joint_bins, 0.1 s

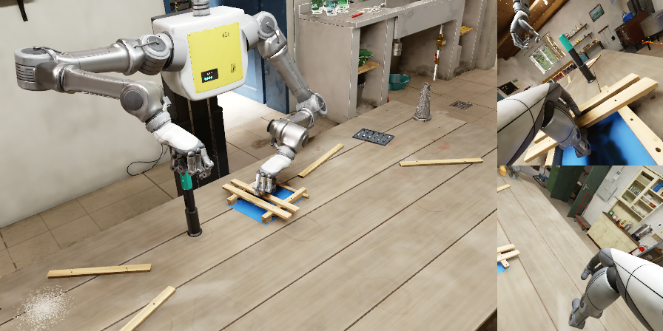R joints 51 97 -55 124 81 -44 24, 577 -403 302, 0 0 -100, 91 42 0, 26, tips 15 22 122, 17 80 124, 7 47 80, -10 43 72. L joints 21 24 -55 114 45 -50 -14, 452 -85 32, 5 -32 -95, -19 93 -32, 14, tips 16 -29 122, 18 -72 124, 7 -46 75, -11 -45 67. Torso joints 752. Base. Camera 1450 -844 876, -71 50 -50, 61 79 -7

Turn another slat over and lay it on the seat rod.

128 128 128 128 128 128 128 63 128 128 128 128 128 128 128 128 128 128 128 128 128 128 128 129 128 127 128 36 128 128 128 128 128 128 128 128 128 128 128 128 128 128 128 128
